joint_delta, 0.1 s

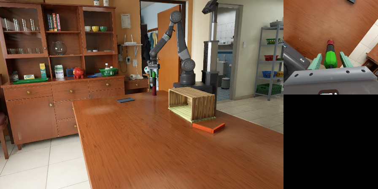R joints 11 22 116 0 42 -64, 362 -122 953, 0 0 -100, 80 -60 0, 60. Torso joints 483. Base. Camera 626 1699 1210, -7 -97 -23, -100 8 -3

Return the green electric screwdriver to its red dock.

R499459482500560501500 B500500500
